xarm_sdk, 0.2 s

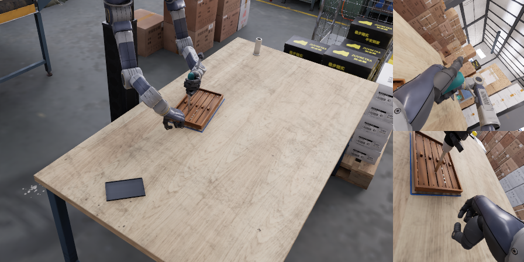R 519 -358 63, 0 0 -100, 48 88 0, 4, tips 18 33 106, 18 61 108, 6 44 75, -10 40 66, -21 39 60. L 450 -209 213, -29 -93 22, -96 29 -2, 0, tips 65 -97 78, 21 -42 86, 5 -34 77, -11 -31 69, -30 -51 77. Base. Camera 1277 -1450 1115, -40 68 -62, 83 55 7
right.set_servo_cartesian([518.8, -358.1, 62.6, -180.0, 0.1, 151.4])
right.set_gripper_position(33)
right.move_thumb(17.5, 33.5, 106.3)
right.move_index(18.3, 60.8, 107.9)
right.move_middle(6.3, 43.7, 74.6)
right.move_ring(-9.6, 40.0, 66.3)
right.move_little(-21.2, 39.1, 59.6)
left.set_servo_cartesian([449.5, -208.9, 212.5, -5.7, -77.2, 78.9])
left.set_gripper_position(0)
left.move_thumb(64.8, -96.5, 78.0)
left.move_index(21.0, -42.0, 86.3)
left.move_middle(4.8, -33.7, 76.5)
left.move_ring(-10.9, -30.5, 68.9)
left.move_little(-29.8, -50.5, 77.4)
base.move(0.0, 0.0, 0.0)

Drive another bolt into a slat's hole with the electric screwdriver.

right.set_servo_cartesian([519.0, -358.4, 62.4, -180.0, 0.1, 151.4])
right.set_gripper_position(36)
right.move_thumb(17.2, 33.8, 106.4)
right.move_index(18.1, 60.0, 107.7)
right.move_middle(6.3, 43.8, 74.7)
right.move_ring(-9.6, 40.0, 66.4)
right.move_little(-21.1, 39.1, 60.4)
left.set_servo_cartesian([449.6, -208.7, 210.1, -4.6, -76.8, 77.8])
left.move_thumb(64.7, -95.4, 79.7)
left.move_index(21.2, -41.8, 80.4)
left.move_middle(4.9, -36.0, 71.9)
left.move_ring(-11.0, -31.8, 66.9)
left.move_little(-29.6, -51.2, 77.1)
base.move(0.1, -0.2, 0.0)
